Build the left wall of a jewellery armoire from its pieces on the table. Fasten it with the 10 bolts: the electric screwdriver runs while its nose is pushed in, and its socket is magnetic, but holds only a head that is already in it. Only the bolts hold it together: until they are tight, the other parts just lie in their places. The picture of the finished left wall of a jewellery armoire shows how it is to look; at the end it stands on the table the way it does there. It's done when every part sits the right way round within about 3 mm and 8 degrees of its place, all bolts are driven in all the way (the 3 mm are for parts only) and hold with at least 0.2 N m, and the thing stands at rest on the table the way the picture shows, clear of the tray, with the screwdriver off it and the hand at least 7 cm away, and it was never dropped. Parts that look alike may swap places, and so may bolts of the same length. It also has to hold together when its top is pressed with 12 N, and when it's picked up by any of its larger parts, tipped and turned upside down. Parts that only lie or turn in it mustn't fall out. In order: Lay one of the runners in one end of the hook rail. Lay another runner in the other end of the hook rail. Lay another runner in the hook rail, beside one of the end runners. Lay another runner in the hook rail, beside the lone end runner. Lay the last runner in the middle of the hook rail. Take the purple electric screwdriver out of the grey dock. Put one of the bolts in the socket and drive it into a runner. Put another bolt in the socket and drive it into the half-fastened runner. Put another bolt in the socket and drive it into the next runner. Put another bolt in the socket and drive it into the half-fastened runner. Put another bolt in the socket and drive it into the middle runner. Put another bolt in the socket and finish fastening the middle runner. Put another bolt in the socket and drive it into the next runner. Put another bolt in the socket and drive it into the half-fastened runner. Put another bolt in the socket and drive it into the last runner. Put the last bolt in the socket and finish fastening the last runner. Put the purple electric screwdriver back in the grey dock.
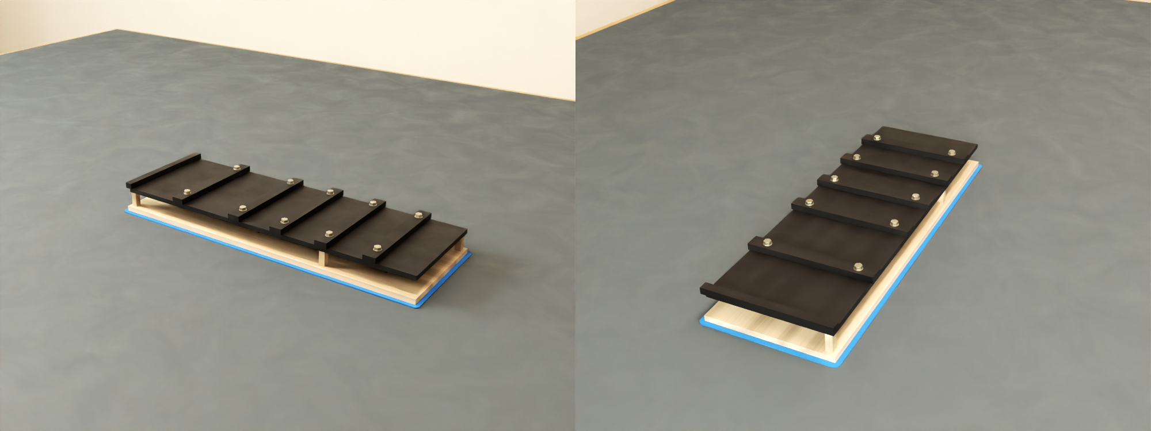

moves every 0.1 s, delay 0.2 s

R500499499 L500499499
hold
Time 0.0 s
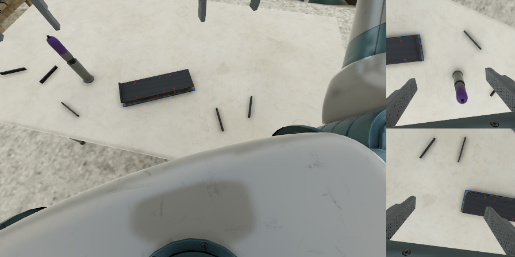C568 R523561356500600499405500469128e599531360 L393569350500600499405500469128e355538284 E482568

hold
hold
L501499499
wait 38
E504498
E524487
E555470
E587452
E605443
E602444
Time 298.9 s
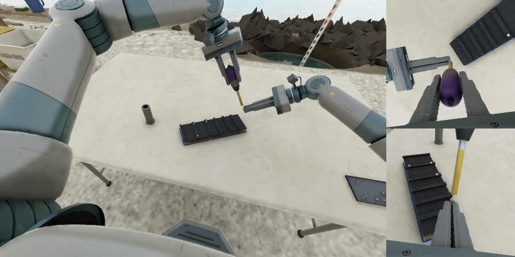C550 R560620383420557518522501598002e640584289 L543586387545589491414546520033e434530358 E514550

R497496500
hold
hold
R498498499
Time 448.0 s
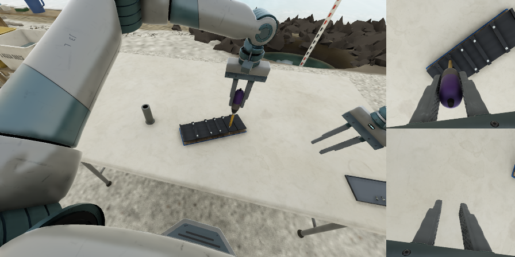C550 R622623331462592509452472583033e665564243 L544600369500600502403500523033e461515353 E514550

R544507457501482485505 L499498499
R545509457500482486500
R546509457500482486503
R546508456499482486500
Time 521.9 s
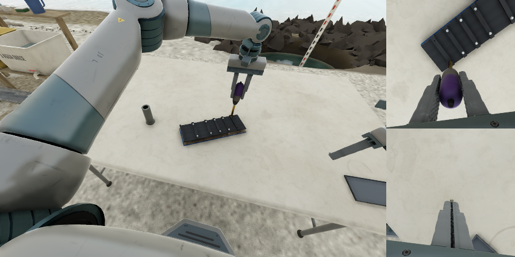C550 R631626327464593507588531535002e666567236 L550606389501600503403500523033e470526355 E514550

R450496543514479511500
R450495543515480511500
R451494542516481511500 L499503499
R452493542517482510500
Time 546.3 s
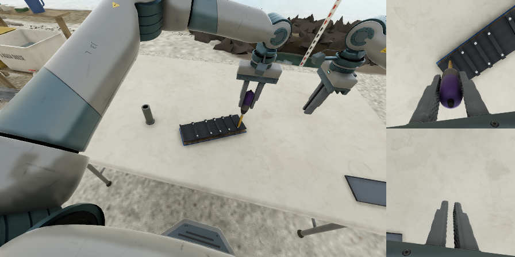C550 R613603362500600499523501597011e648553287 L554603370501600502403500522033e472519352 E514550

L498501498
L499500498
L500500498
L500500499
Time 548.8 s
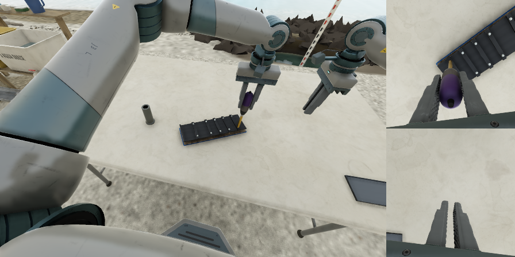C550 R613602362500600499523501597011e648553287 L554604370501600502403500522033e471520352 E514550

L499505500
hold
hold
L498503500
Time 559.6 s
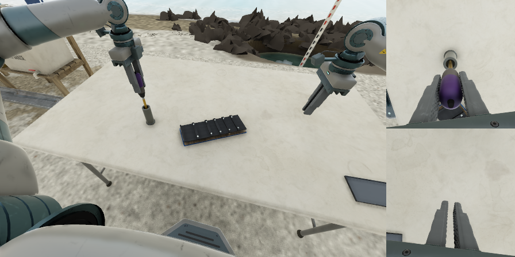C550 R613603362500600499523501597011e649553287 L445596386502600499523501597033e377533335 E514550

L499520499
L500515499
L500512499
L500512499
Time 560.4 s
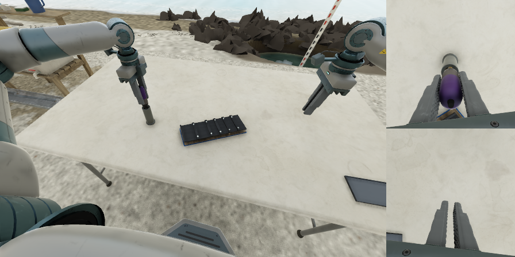C550 R613603362500600499523501597011e649553287 L445610386502600499523501597033e376541335 E514550

hold
hold
hold
hold
hold
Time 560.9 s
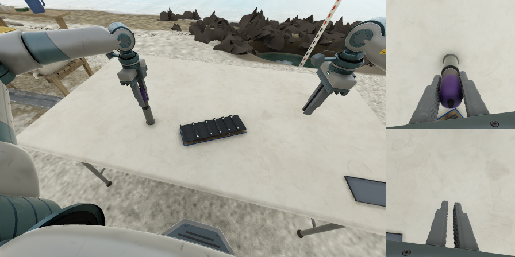C550 R613603362500600499523501597011e649553287 L445613386502600499523501597033e376542335 E514550

hold
L499500500500500500537
hold
L500500499
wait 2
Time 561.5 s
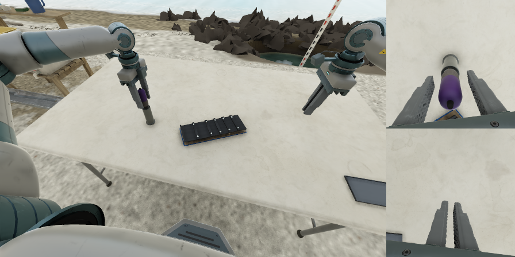C550 R613603362500600499523501597011e649553287 L445613386502600498523501597071e376542335 E514550

L500495499
L500489499e502492501
L500477499
L500466499
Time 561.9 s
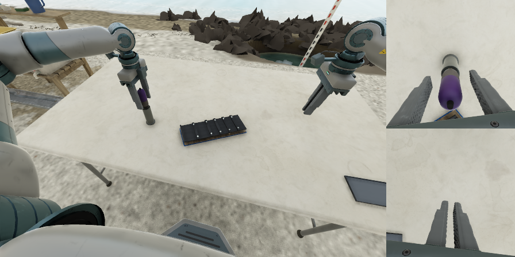C550 R613603362500600499523501597011e649553287 L445613386502600498523501597070e376542335 E514550

L500455499
L500448500
L500449499
L501454499e508480501
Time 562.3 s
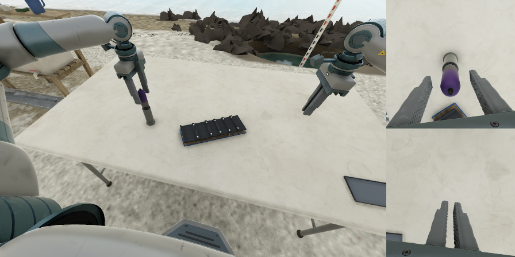C550 R613604362500600499523501597011e649554287 L445606386503600499523501597070e376538335 E514550

L501462498
L500469499
L500477499
L500485498
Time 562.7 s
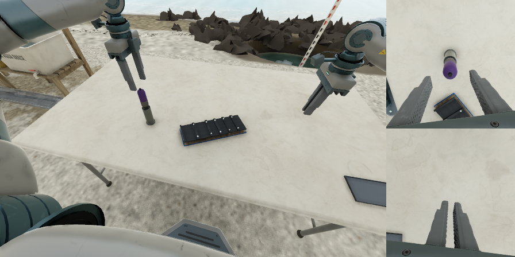C550 R613603362500600499523501597011e649553287 L445586386503600499523501597070e377530334 E514550

L500492498
hold
L499498499
hold
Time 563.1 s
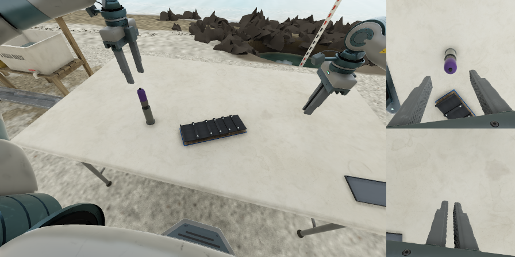C550 R613603362500600499523501597011e649553287 L445580386503600499523501597070e378528334 E514550

hold
L500499499
hold
hold
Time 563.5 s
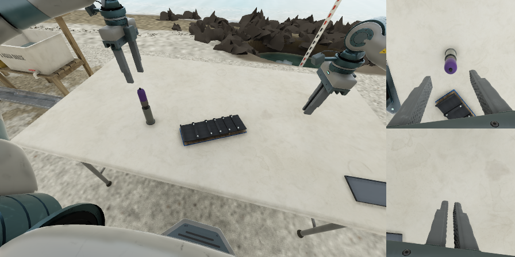C550 R613603362500600499523501597011e649553287 L445580386502600499523501597070e378528334 E514550

hold
hold
hold
hold
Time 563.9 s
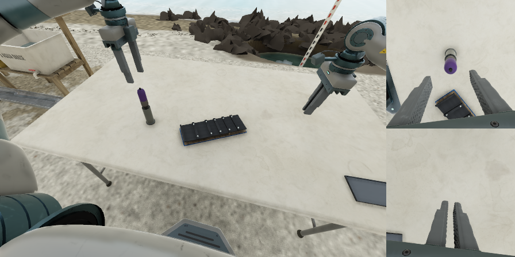C550 R613603362500600499523501597011e649553287 L445580386502600499523501597070e378528334 E514550

done
